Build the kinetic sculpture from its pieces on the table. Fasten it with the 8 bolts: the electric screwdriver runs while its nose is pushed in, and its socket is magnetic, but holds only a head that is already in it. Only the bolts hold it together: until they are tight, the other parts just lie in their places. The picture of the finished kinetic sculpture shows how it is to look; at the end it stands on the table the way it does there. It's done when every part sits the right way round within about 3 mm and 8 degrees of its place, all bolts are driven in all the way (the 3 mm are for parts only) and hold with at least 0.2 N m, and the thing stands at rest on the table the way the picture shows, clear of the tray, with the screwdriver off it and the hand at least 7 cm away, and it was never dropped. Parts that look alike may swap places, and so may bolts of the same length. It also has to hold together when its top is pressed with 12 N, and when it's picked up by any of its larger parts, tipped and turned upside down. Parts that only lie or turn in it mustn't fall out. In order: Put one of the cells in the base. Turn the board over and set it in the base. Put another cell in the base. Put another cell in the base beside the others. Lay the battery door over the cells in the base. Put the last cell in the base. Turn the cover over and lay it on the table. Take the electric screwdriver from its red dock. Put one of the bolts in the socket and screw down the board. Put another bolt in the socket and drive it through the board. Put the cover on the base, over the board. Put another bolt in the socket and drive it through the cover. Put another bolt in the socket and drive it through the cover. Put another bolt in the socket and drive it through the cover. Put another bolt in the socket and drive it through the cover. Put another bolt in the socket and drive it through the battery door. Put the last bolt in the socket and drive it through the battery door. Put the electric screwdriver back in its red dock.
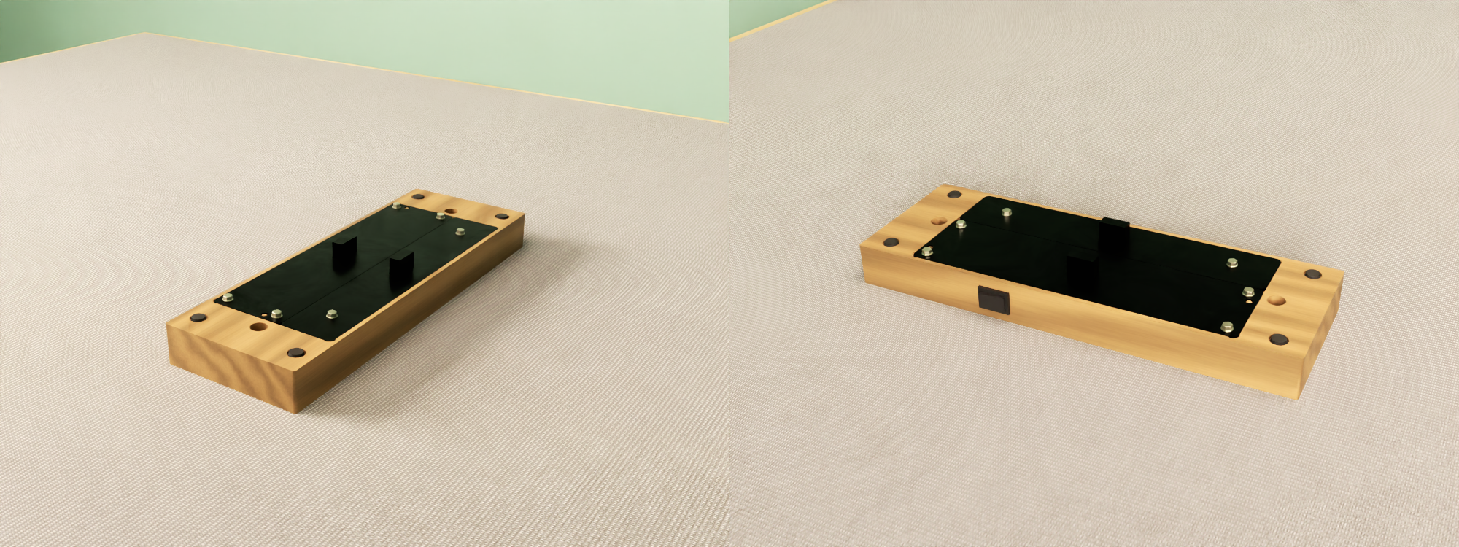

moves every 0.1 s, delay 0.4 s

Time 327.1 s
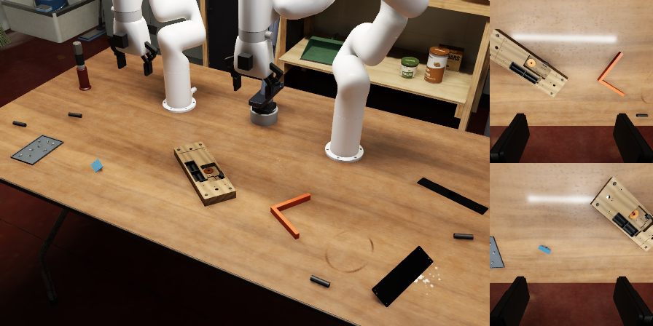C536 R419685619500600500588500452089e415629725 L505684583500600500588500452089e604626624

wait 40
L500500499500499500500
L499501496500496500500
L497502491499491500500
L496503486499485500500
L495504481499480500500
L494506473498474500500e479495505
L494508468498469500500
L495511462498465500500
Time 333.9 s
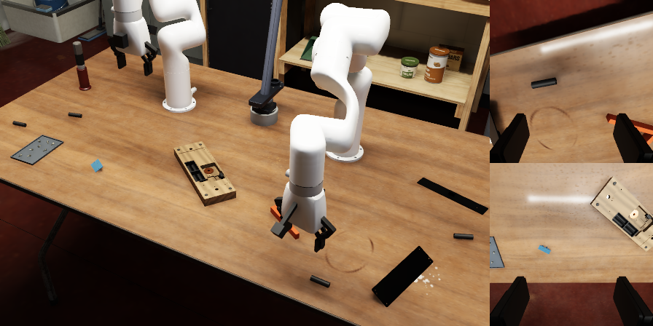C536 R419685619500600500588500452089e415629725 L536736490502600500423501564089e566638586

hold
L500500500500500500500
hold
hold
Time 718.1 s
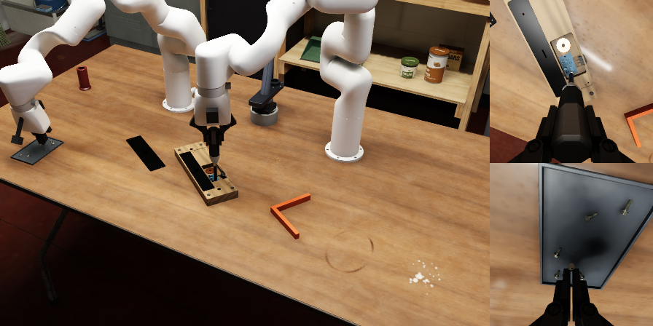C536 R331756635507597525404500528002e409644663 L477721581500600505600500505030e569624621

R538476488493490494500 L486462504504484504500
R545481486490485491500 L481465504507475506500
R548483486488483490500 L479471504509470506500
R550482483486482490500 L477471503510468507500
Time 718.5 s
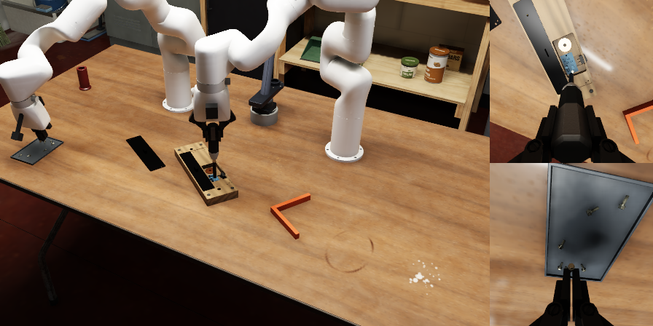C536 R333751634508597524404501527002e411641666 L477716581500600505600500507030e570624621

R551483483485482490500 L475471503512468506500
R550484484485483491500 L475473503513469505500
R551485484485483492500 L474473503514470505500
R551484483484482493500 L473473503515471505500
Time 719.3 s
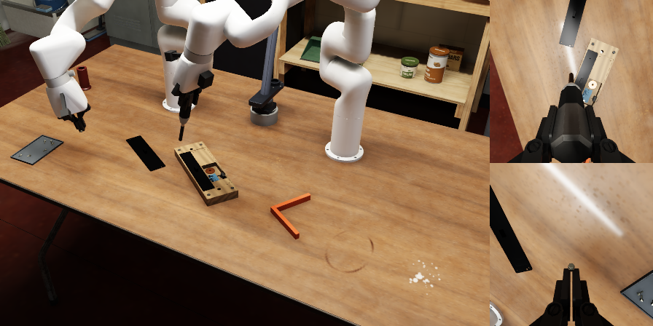C536 R372735621525597496405523477002e425626689 L459690584474594521564500576030e569624621

R552487482481484497500 L494507504
R550488482481485497500
R550490482483487498500
R546492484486490499500
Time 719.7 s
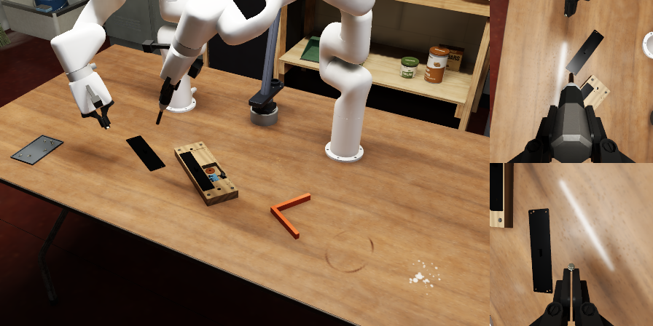C536 R394728614535592481417521449002e431623700 L447682586463589528536486592030e565625618

R537497487491493499500
R523503492
R511504495
R504502498
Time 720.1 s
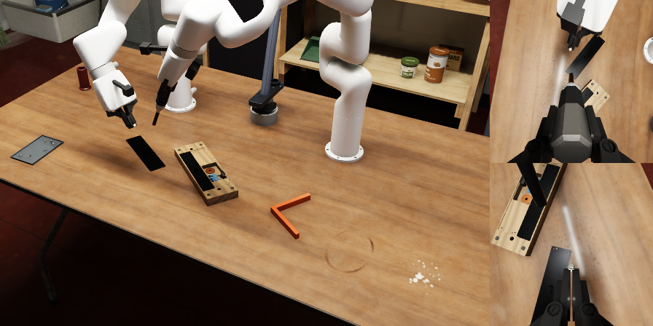C536 R416723606544584466431507428002e435623708 L446684588463589528535486593030e565626618

hold
hold
hold
L500499500501500500500
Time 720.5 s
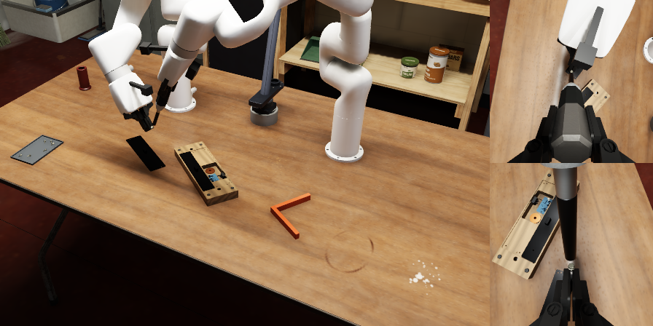C536 R427723602546581463436502423002e436623709 L446684588463589528535486593030e565626618

hold
hold
hold
hold
hold
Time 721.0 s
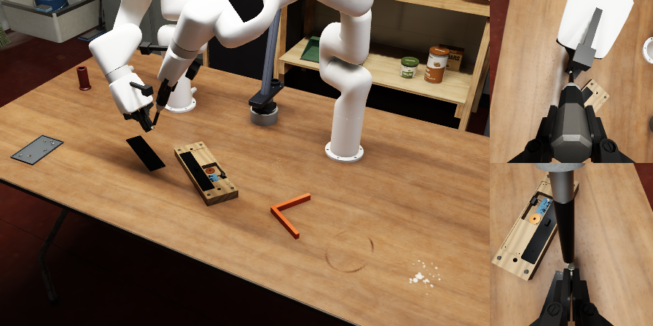C536 R427723602546580463436501423002e436623709 L446684588463589528535485592030e565626618

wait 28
L499500500
L498501500
L497502501
L497502501
L498502501
L499503501
L500503501
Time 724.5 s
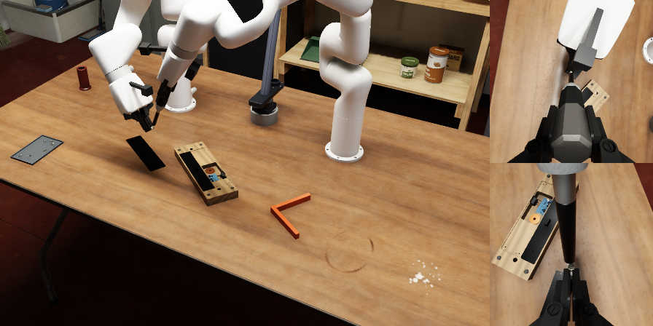C536 R427723602546580463436501423002e436623709 L446684587463589528535485592030e564626618

L499502501
L499501500
hold
L500501500500497500500
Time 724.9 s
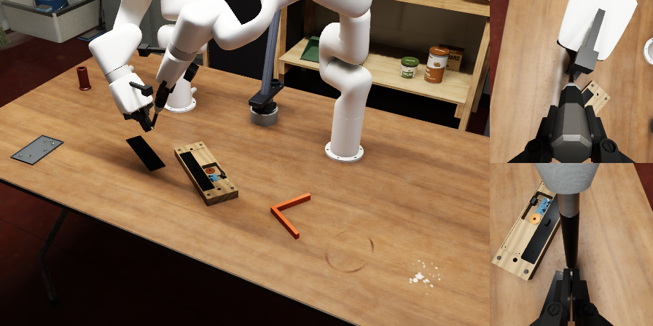C536 R427723602546580463436501423002e436623709 L445686588463588528535485592030e564626617

L500500501503491498500
L500500501505485496500
L500499501506483496500
L500499501506483496500
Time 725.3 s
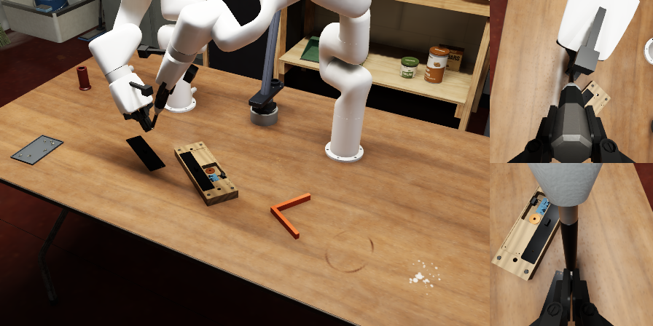C536 R427723602546580463436501423002e436623709 L444687588463589528535485592030e563626617

L500499500507483496500
L500499500506483495500
L500499501506483495500
R500499500 L499499501506483496500
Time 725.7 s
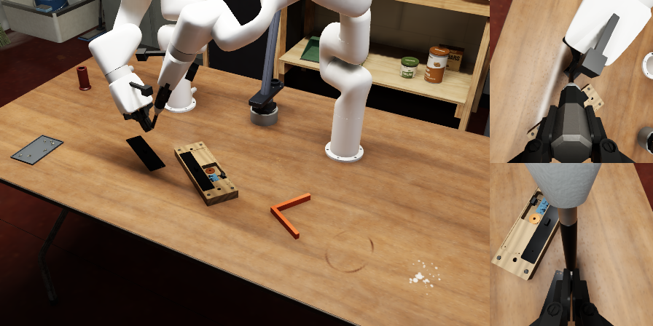C536 R427723602546580463436501423002e436623709 L444687589463589527517478596030e564626618

L499499501506483496500
L499499501506483496500
L500499501506483496500
L500500500507483496500
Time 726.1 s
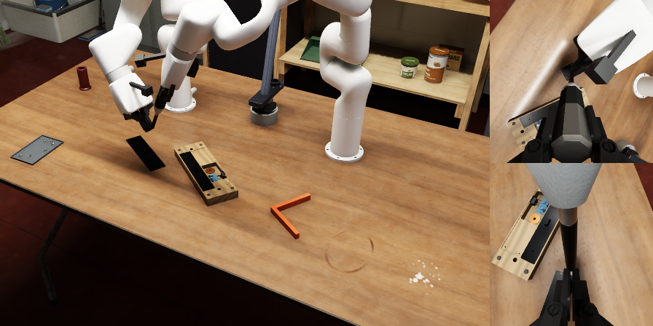C536 R427723602546580463436501423002e436623709 L444687589463589525491469595030e564626618

L499500501507483495500
L499499501506483495500
L499499501506483496500
L500500500505485497500
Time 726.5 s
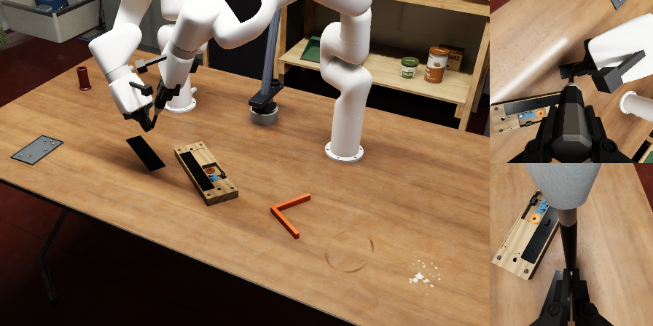C536 R427723602546580463436501423002e436623709 L444687589463590524465463586030e565626619

L501499499503492498500
hold
L501499499
hold
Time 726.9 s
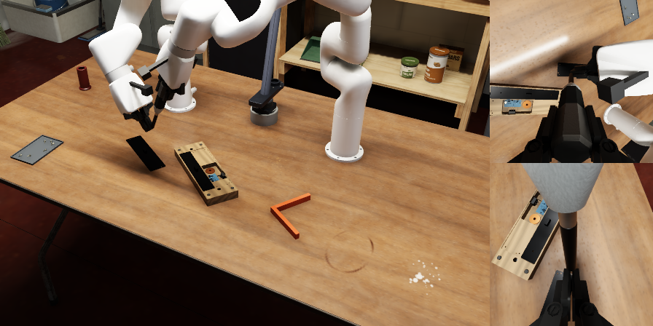C536 R427723602546580463436501423002e436623709 L444687589463590523442459571030e564626619

hold
hold
hold
hold
hold
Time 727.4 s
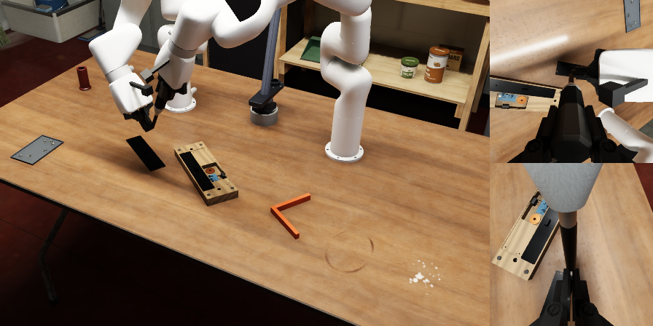C536 R427723602546580463436501423002e436623709 L444687589463590523437458565030e565626619

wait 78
L500499500
R500501500500500500503
hold
hold
R497495502 L502494499
R493489506500500501512e498501513 L505490497
R487492514503502503500 L516493496497503499500
R486504524508504505500 L528504499493507496500
